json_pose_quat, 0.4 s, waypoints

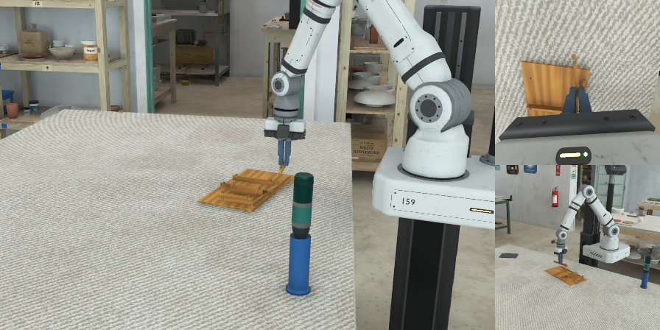R -112 -414 819, 0 -1 -100, -12 99 -1, 5. Base. Camera 1537 43 1335, -90 -31 -30, -33 94 1
{"arm": {"position": [-0.112, -0.414, 0.819], "rotation": [0.001, -0.060, 0.998, -0.003], "gripper": 0.005}, "base": [0.000, 0.000, 0.000]}

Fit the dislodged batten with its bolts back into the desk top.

{"arm": {"position": [-0.112, -0.435, 0.822], "rotation": [0.002, -0.307, 0.952, -0.002], "gripper": 0.006}}
